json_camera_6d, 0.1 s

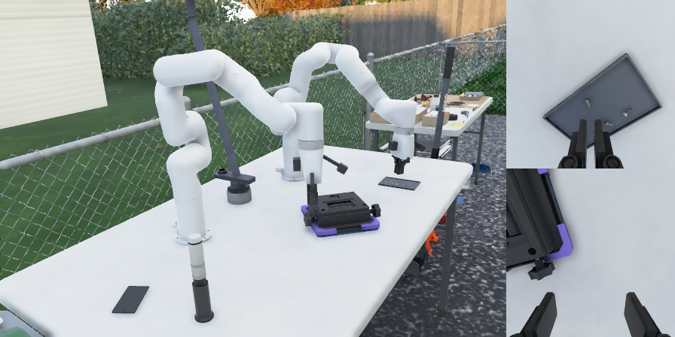R 183 81 1303, 6 96 26, -11 27 -96, 73. L 615 -2 1769, -2 95 30, 27 29 -92, 8. Camera 677, -7 -94 -32
{"right": {"position": [0.183, 0.081, 1.303], "rotation": [0.992, -0.028, -0.126, -0.114, 0.270, -0.956], "gripper": 0.073}, "left": {"position": [0.615, -0.002, 1.769], "rotation": [0.962, -0.068, 0.265, 0.273, 0.293, -0.916], "gripper": 0.008}}

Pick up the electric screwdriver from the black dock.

{"right": {"position": [0.152, 0.082, 1.256], "rotation": [0.984, -0.002, -0.179, -0.172, 0.273, -0.946], "gripper": 0.069}, "left": {"position": [0.615, -0.002, 1.769], "rotation": [0.962, -0.069, 0.264, 0.273, 0.293, -0.916], "gripper": 0.009}}
